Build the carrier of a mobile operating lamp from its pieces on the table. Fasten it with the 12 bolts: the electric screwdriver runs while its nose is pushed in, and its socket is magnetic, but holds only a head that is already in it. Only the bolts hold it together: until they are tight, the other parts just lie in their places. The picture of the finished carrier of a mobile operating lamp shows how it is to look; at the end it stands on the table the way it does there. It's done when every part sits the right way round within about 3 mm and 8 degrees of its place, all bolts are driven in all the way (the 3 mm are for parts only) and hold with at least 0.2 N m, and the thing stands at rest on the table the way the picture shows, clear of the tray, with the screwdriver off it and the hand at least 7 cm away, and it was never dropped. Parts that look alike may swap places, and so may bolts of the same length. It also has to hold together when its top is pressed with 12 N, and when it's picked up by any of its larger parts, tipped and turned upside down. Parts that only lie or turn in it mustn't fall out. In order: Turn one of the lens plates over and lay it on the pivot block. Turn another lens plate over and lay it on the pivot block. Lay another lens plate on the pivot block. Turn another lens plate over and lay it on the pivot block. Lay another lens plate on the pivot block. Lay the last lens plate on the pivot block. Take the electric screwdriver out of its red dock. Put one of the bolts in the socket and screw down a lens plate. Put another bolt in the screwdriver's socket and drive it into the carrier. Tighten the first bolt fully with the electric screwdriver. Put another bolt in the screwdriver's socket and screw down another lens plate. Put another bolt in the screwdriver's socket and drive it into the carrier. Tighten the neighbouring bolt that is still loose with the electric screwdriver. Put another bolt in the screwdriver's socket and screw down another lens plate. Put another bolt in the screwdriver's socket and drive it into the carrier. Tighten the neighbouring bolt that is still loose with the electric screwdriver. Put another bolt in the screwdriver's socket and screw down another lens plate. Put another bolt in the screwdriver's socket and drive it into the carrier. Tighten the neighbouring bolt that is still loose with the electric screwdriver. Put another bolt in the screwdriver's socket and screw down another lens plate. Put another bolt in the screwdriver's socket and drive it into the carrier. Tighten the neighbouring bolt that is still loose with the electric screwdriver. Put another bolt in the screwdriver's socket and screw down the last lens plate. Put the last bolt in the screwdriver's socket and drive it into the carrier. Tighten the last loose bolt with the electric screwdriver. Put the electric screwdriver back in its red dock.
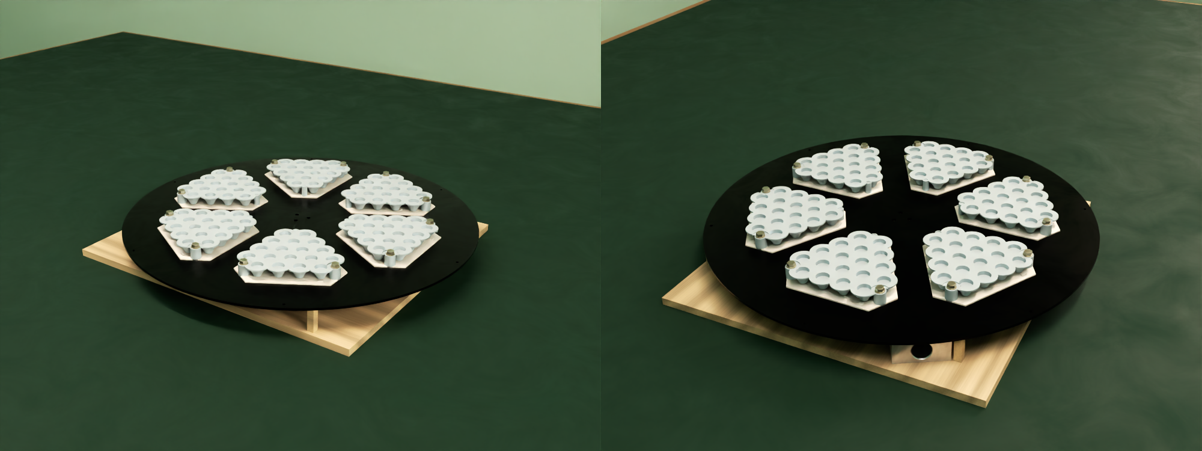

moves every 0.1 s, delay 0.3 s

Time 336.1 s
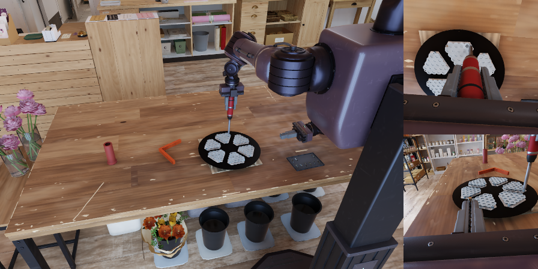C535 R591687520403513480480500598002e690615488 L534671557499600499598501521029e533572487

L499502498
hold
L499503498
L500503498
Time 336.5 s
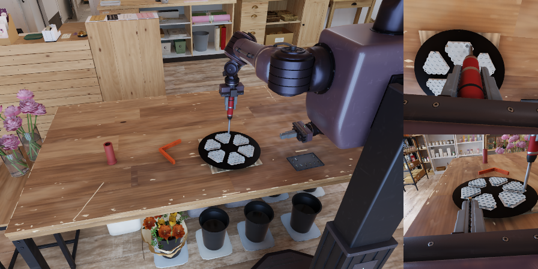C535 R591687520403513480480500598002e690615488 L534671557499600499598501521029e533572487

hold
L501503498
hold
hold
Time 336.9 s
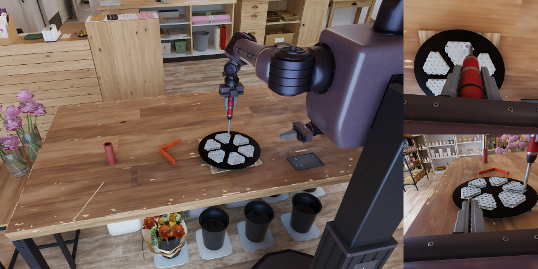C535 R591687520403513480480500598002e690615488 L534671557500600499598500521029e533572487

hold
L500503497
hold
hold
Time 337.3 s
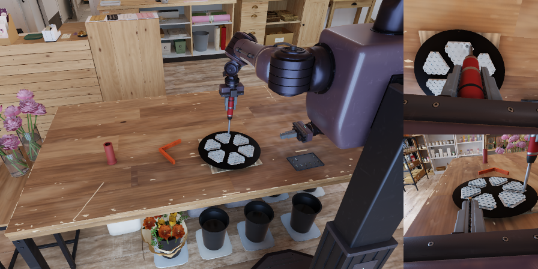C535 R591687520403513480480500598002e690615488 L534671557499600499598501521029e534572487

hold
hold
L500503498
hold
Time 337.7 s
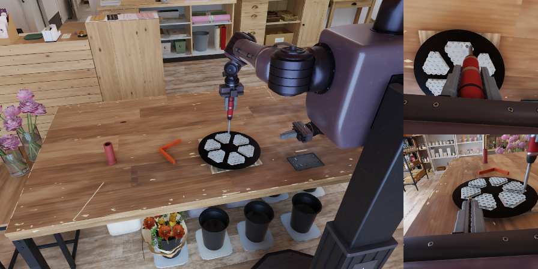C535 R591687520403513480480500598002e690615488 L534671556500600499598500521029e533572487

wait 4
L500503498
hold
hold
hold
